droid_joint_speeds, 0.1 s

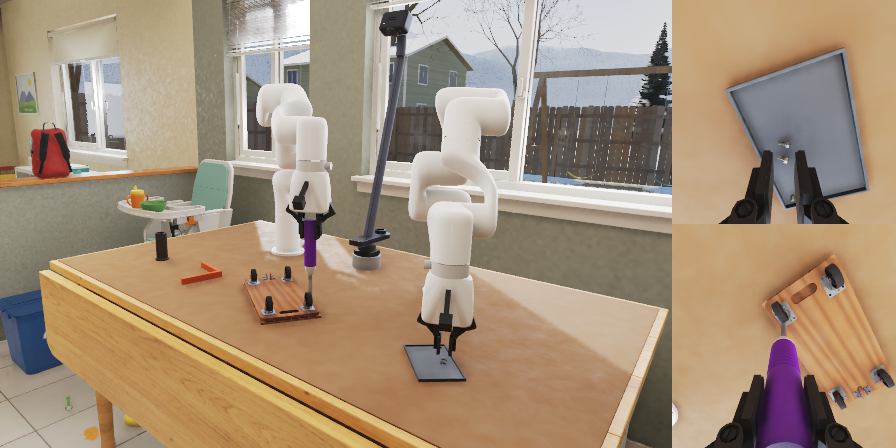R joints 44 21 9 90 -4 68 28, 425 121 225, 1 0 -100, 42 -91 0, 31. L joints -37 11 10 136 -4 32 1, 447 526 51, 0 0 -100, 41 -91 0, 17. Camera 1305 929 500, -76 -62 -21, -64 77 2

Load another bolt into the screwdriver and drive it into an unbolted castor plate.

[0.00, 0.00, 0.00, 0.03, 0.00, -0.03, 0.00, 1.00, 0.00, 0.00, 0.00, 0.00, 0.00, 0.00, 0.00, 0.81]
